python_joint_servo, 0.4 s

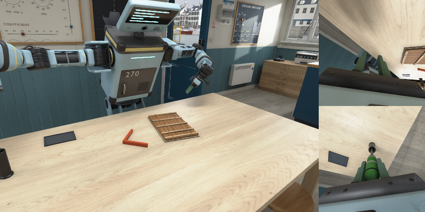R joints 122 76 -79 44 -101 103 -64, 399 -759 1024, 0 0 -100, 50 -86 0, 30. L joints 100 100 -96 132 -68 82 71, 205 362 887, -41 -41 -82, 71 -70 0, 32. Torso joints 418. Base. Camera 1241 -632 1321, -76 54 -37, 57 82 3
right.servo_j([2.131, 1.332, -1.385, 0.770, -1.771, 1.797, -1.112])
right.gripper.move(0.030)
left.servo_j([1.739, 1.748, -1.672, 2.305, -1.186, 1.432, 1.240])
left.gripper.move(0.032)
torso.move(0.418)
base.move(0.000, 0.000, 0.000)

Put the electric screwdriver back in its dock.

right.servo_j([1.981, 1.371, -1.400, 0.824, -1.672, 1.666, -1.080])
right.gripper.move(0.000)
left.servo_j([1.738, 1.748, -1.673, 2.304, -1.186, 1.432, 1.239])
